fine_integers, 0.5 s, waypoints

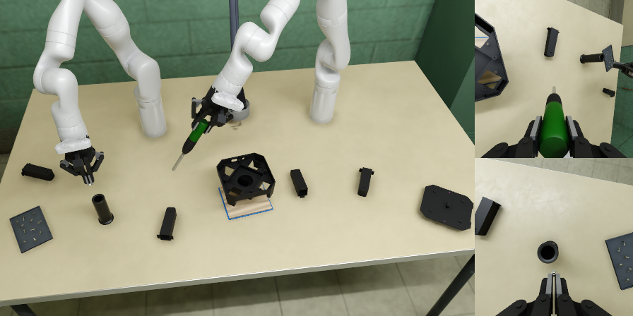R 430 -496 170, 21 4 -98, 19 -98 0, 2. L 357 -144 273, 0 -49 -87, 0 -87 49, 31. Camera 1292 -143 1121, -68 7 -73, 12 99 -1
43020,-49552,16992,-30921,-2967,-3286,186,35690,-14414,27345,26244,9,-61,3086

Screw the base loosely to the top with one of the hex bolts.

39958,-40695,15124,-27346,-10239,-6031,31,35718,-14407,27477,26216,12,-53,0
